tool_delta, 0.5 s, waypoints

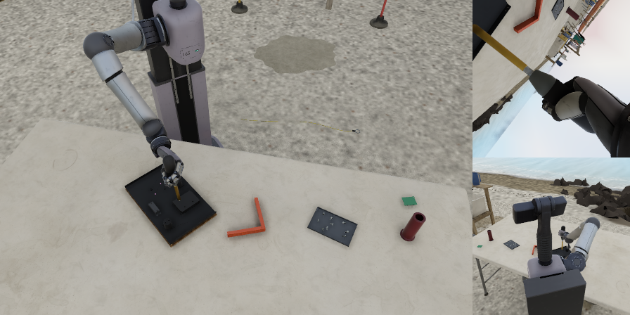R -219 897 673, -19 28 -94, 98 -2 -20, 0, tips 13 36 102, 18 42 103, 4 39 102, -10 39 100. Base. Camera 1125, -1 76 65, 100 1 0

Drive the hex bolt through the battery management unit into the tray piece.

R512498520502497499500t503523489i498482490m500496498r500499499 B500500500
